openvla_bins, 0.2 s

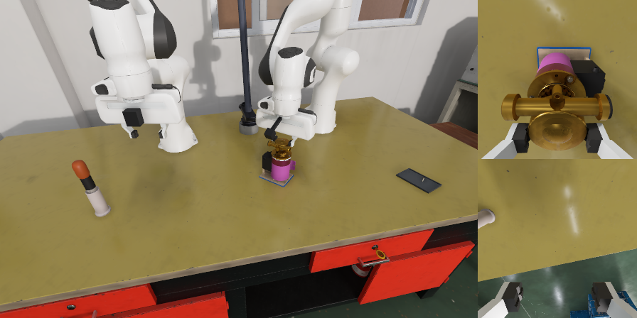R -234 -66 600, 4 83 56, 100 2 -9, 64. L 151 -65 800, 3 83 56, -80 -31 51, 49. Camera 563, -4 -83 -56

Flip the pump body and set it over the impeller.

128 128 128 128 128 128 205 128 137 134 126 128 128 133
